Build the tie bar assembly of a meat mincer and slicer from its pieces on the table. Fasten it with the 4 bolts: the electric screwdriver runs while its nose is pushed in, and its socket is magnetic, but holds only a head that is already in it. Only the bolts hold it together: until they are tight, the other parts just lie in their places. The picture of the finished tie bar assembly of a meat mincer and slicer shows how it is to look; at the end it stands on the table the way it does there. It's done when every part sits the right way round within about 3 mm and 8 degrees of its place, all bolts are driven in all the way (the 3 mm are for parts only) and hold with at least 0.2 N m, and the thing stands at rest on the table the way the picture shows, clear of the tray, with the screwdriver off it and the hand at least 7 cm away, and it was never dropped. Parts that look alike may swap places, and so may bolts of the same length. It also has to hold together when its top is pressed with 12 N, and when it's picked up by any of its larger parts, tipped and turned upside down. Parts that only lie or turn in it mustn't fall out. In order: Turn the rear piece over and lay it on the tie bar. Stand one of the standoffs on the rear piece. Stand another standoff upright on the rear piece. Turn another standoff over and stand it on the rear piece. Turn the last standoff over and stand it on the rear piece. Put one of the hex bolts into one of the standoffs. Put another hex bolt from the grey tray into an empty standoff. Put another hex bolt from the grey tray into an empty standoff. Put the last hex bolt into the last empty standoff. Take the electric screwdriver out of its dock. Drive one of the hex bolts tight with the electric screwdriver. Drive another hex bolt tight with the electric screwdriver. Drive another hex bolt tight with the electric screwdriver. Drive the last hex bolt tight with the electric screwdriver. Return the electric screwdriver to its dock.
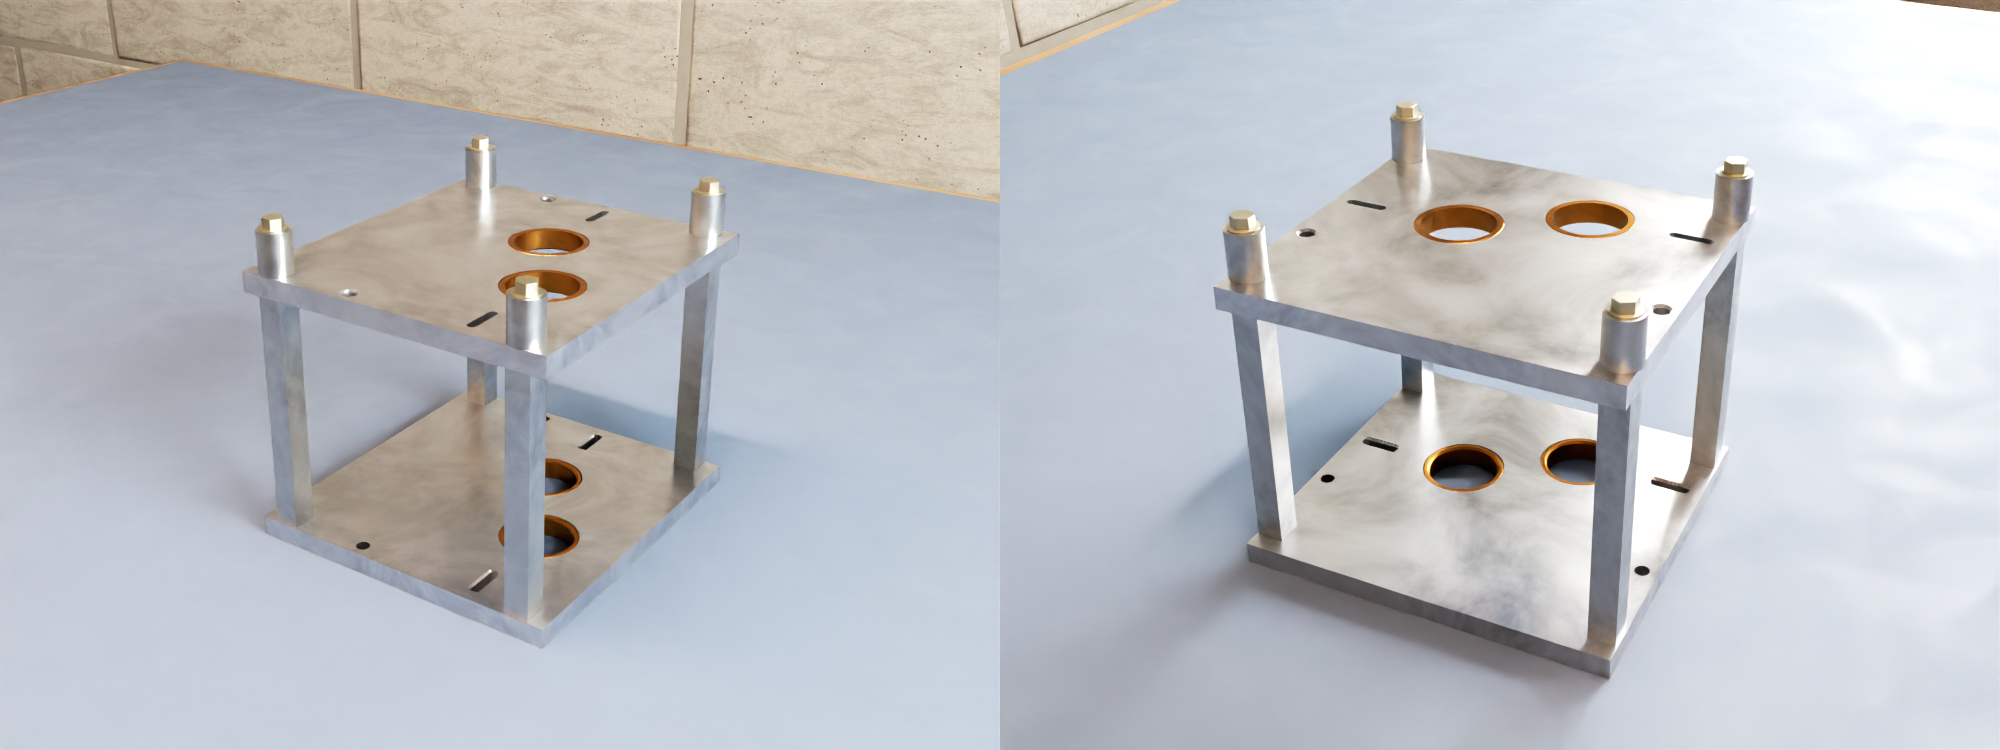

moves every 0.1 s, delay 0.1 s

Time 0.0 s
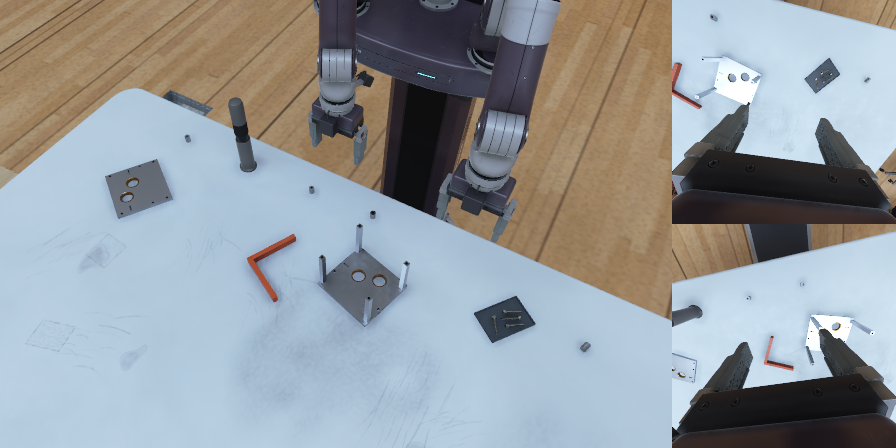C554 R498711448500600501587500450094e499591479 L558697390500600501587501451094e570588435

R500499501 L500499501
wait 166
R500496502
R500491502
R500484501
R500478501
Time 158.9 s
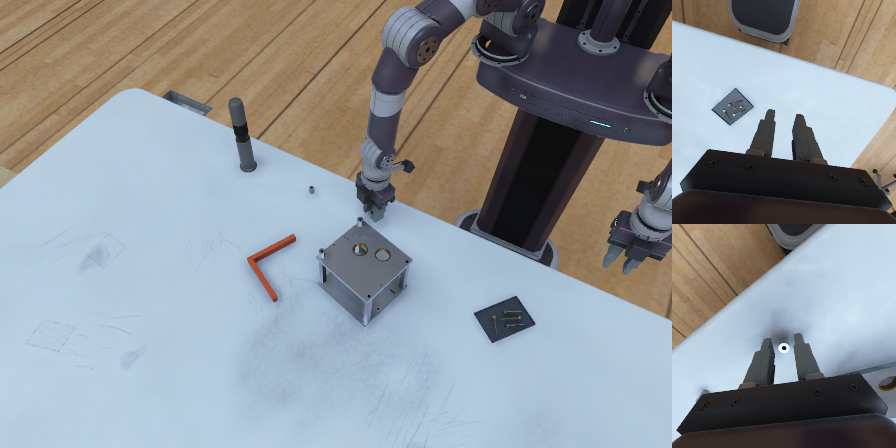C554 R521774453501600500560500420021e533649462 L637728387500600500591500458027e651608415

R501499501500500500492
hold
R501499501500500500494
hold
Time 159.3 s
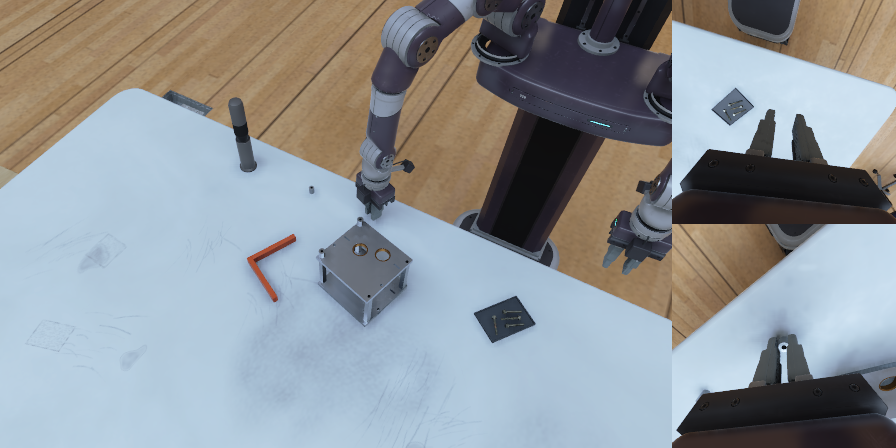C554 R521774453501600500560500420014e533649462 L637728387500600500591500458027e651608415

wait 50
R501497500 L503498499500499500500
R501494500 L507497497500498500500
R502487500 L512497492499495500503
R503479499 L518498486498493501500
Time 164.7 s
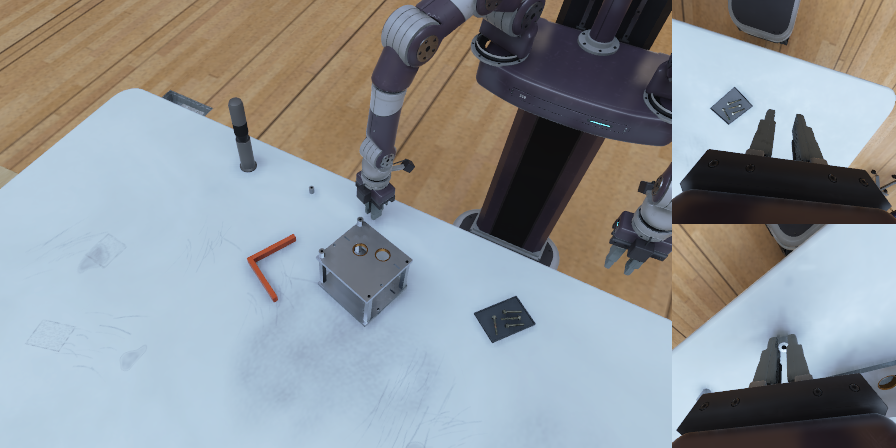C554 R521773453501600500560500420014e533646462 L639727386500600500592500460027e653607415

R506470497500498500500 L519501476495492502495
R510462494500496500500 L516504466490492503500
R513458491500495500500 L508506456483493505500
R516456489500493499500 L498506448477496507500
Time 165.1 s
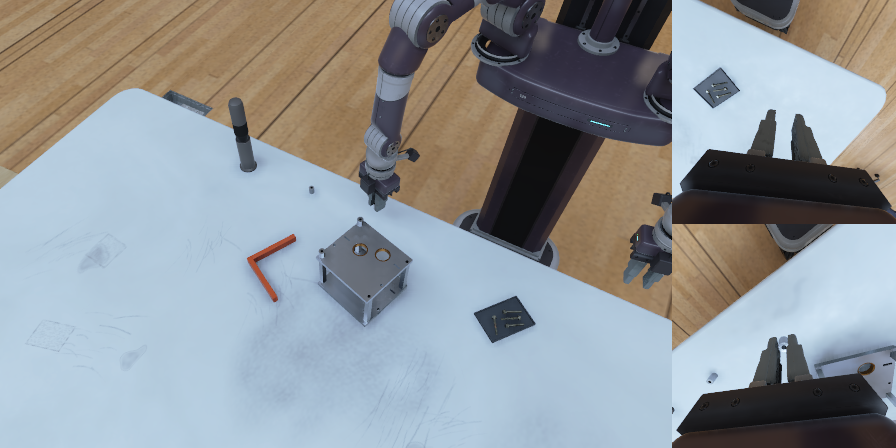C554 R523761451500600500562500422014e536636462 L645728376497600492595500469025e657609411

R518456488501492499500 L490502442471498509500e500515488
R520456486500492499500 L484496439466499510500
R519458484499491500500 L483488441464500510500
R517462483498491501500 L481481447463501511500
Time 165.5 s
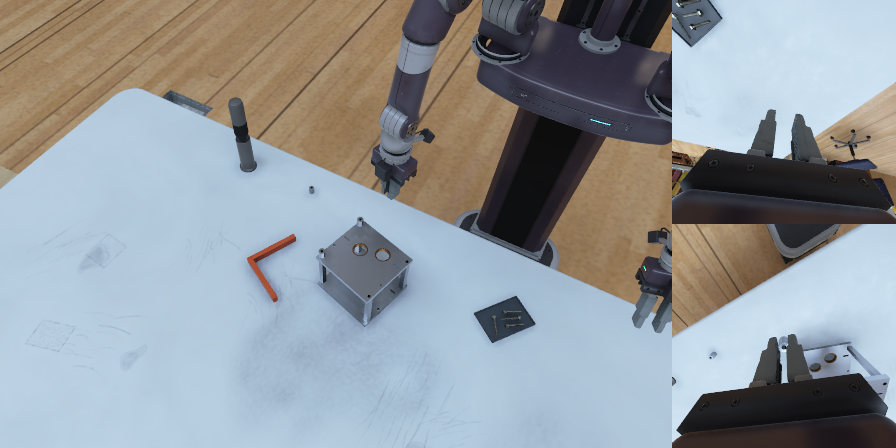C554 R530743446500600500570500429014e546619462 L642729352487588455597500474025e658615406

R508470478495493504500 L477475458467503515500
R497480470490495508500 L469474472473507518500
R483489460484496513500 L460478489481512521500
R469496454478498518500e505513501 L452482506490517523500
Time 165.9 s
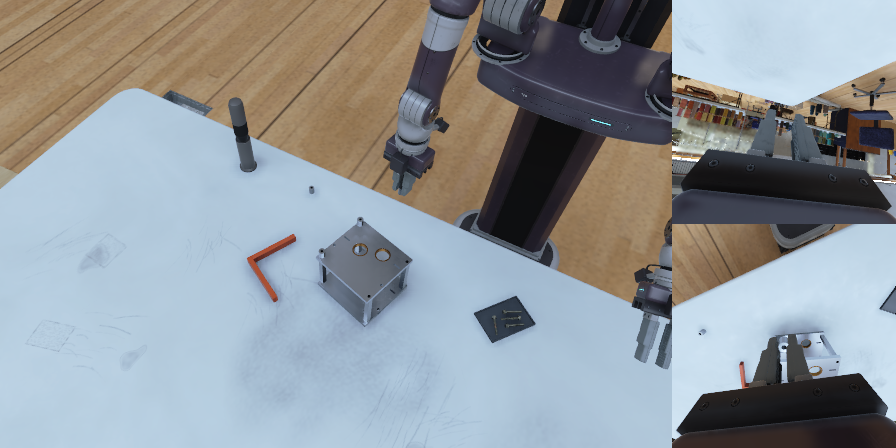C554 R533729434491599489578500437014e556609463 L630720332467552421594508466025e657626403

R462497450473499521500 L448486521498521524500e499512492
R461491449470500523500 L448488534504524524500
R465483449468499523500 L451490544510526524500
R474478452468498521500 L457494552514528523500
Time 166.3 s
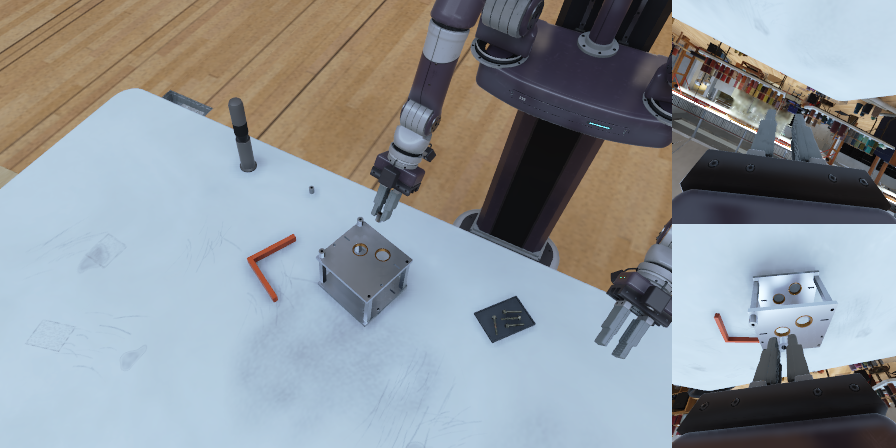C554 R519728415468585458579500438014e556616462 L612715339436535432577533445025e656629401

R490475457468495514500 L465493558517529520500
R509476460470490506500 L472492563520529518500
R528481465474484496500 L481492565523529515500
R547487470477479486500 L489492567525529513500
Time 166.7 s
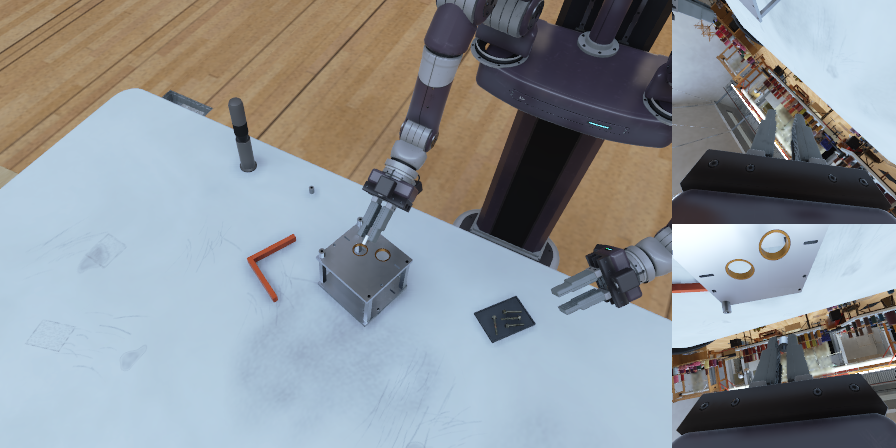C554 R514719395457551425583490446014e554625458 L596712362408524470538565434025e656633398

R559490477481476480500 L497493567526529510500
R565492486486474476500 L503493565527530507500
R566493497490472474500 L509492559525528505500
R568492507493471472500 L513491551523525503500
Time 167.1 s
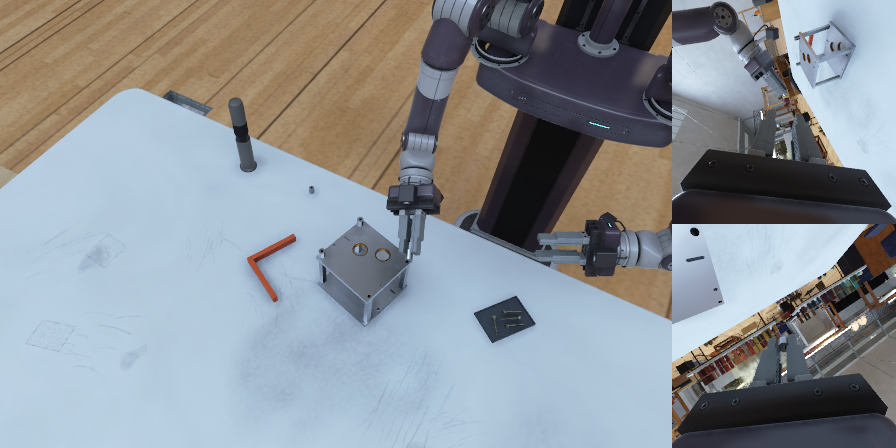C554 R540714385501532405586452485014e551630456 L594709392403510521501592460025e655637395

R567491516497472470500 L513493540518520501500
R566490522500471470500 L510495528512515500500
R562490529504470471500 L506496517507510500500
R556491536507470471500 L503498508
